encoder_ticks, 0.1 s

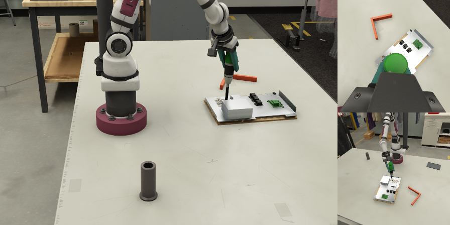R joints 1 14 127 44 33 -101, 383 81 925, 34 37 -87, 73 -68 0, 33. Camera 1 -1324 1496, 11 88 -47, 99 -11 2
2063,2205,3494,2543,2418,899,33

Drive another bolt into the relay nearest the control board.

2069,2188,3475,2483,2462,918,24
